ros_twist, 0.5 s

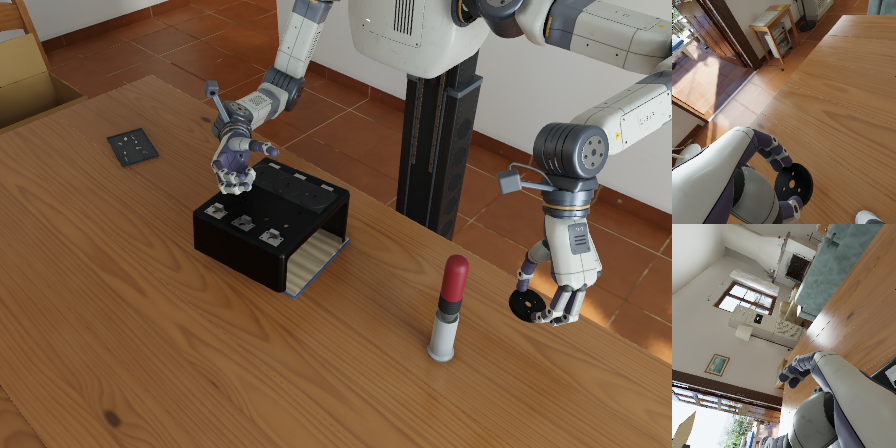R 561 49 1014, -2 97 24, 97 8 -22, 67, tips 15 6 124, 24 87 125, 6 88 125, -10 40 66, -22 39 59. L 476 549 977, 7 -25 -97, -44 -88 19, 37, tips 15 -22 124, 24 -73 125, 6 -76 125, -10 -43 56, -22 -42 51. Base. Camera 1076 710 1611, -55 -50 -66, -67 74 0

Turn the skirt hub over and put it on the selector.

right_twist: {linear: {x: -0.003, y: 0.001, z: 0.007}, angular: {x: 0.16, y: 0.05, z: -0.02}}
right_gripper: {position: 0.067}
right_thumb: {thumb_x: 0.000, thumb_y: 0.000, thumb_z: 0.000}
right_index: {index_x: 0.000, index_y: 0.000, index_z: 0.000}
right_middle: {middle_x: 0.000, middle_y: 0.000, middle_z: 0.000}
right_ring: {ring_x: 0.000, ring_y: 0.000, ring_z: 0.000}
right_little: {little_x: 0.000, little_y: 0.000, little_z: 0.000}
left_twist: {linear: {x: 0.010, y: -0.053, z: 0.093}, angular: {x: -0.19, y: -0.03, z: 0.14}}
left_gripper: {position: 0.022}
left_thumb: {thumb_x: 0.000, thumb_y: 0.000, thumb_z: 0.000}
left_index: {index_x: 0.000, index_y: 0.000, index_z: 0.000}
left_middle: {middle_x: 0.000, middle_y: 0.000, middle_z: 0.000}
left_ring: {ring_x: 0.000, ring_y: 0.000, ring_z: 0.000}
left_little: {little_x: 0.000, little_y: 0.000, little_z: 0.000}
cmd_vel: {linear: {x: 0.000, y: 0.000}, angular: {z: 0.000}}
